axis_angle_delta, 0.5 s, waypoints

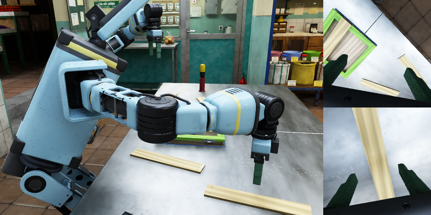R 501 -561 108, 0 1 -100, 66 75 0, 79. L 428 184 365, 0 -1 -100, 0 100 -1, 110. Base. Camera 17 -1109 563, 30 89 -34, 94 -33 -3

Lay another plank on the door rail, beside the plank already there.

right position: 0.0 0.0 -4.7; rotation: -0.81 -0.59 0.01 0.4; gripper: 6.9
base: 0.0 0.0 0.0
